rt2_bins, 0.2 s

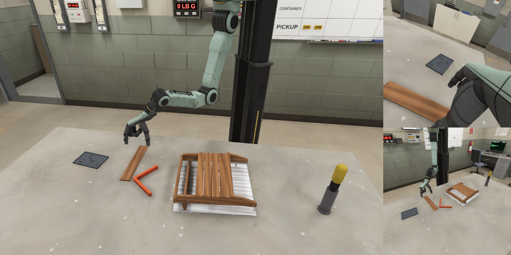R 650 204 82, 13 26 -95, 87 -50 -2, 66, tips 19 -2 149, 20 113 150, 8 52 90, -14 48 80. Base. Camera 716 1216 768, -29 -80 -53, -94 34 -1

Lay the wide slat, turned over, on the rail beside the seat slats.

0 143 154 122 116 139 127 137 128 133 128 128 123 128 128 128 128 128 128 128 128 128 128
